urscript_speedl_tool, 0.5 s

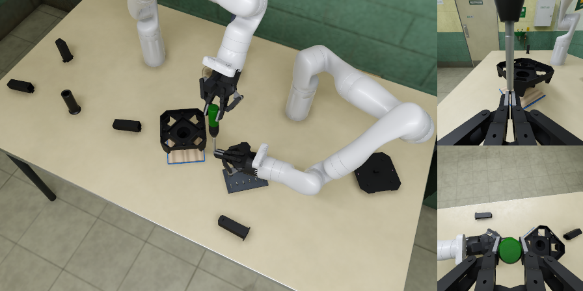R -8 864 643, -28 86 -42, -84 0 55, 31. L 13 1089 629, -88 21 42, 43 1 90, 2. Camera 1987, 0 85 52, 100 -1 0

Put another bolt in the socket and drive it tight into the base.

speedl(in_tool([0.001, -0.001, 0.000, -0.08, 0.01, 0.13]), a=5) # right
rq_move(255) # right
speedl(in_tool([0.000, 0.000, 0.000, 0.00, 0.00, 0.00]), a=5) # left
rq_move(255) # left
